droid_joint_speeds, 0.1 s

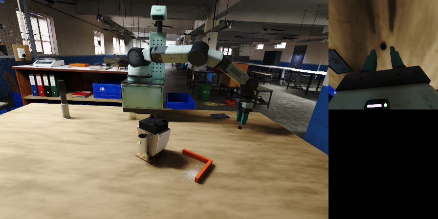R joints -63 79 34 51 140 -59 -3, 156 597 49, 0 0 -100, 99 11 0, 39. Camera 1076 125 413, -95 1 -32, 0 100 4

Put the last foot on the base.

[-0.02, 0.14, 0.00, -0.13, -0.03, 0.02, -0.03, 0.64]
